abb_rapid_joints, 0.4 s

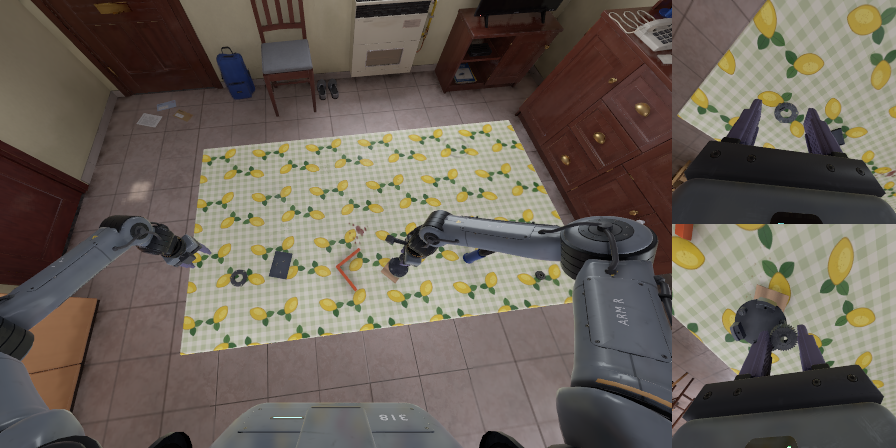R joints 74 38 -125 91 -45 -13 -118, 407 -263 135, 0 -1 -100, 98 -19 0, 37. L joints 44 66 -74 79 -60 -11 -38, 398 500 173, -1 -1 -100, 71 -70 0, 60. Torso joints 713. Base. Head 0 69. Camera 216 0 980, 36 0 -93, 0 -100 0
T_ROB_R: MoveAbsJ [74.2,38.4,-125.0,90.8,-45.4,-13.0,-118.1], vmax, fine, tool0;
T_ROB_R: g_MoveTo 37.4;
T_ROB_L: MoveAbsJ [43.9,66.4,-74.1,79.3,-60.1,-11.4,-37.5], vmax, fine, tool0;
T_ROB_L: g_MoveTo 60.2;
Set_torso [712.7];
Set_base [0.0,0.0,0.0];
Set_head [0.0,68.8];

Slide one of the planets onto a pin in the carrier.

T_ROB_R: MoveAbsJ [73.1,36.8,-124.5,89.3,-44.8,-12.7,-117.9], vmax, fine, tool0;
T_ROB_R: g_MoveTo 27.5;
Set_head [-0.1,68.8];
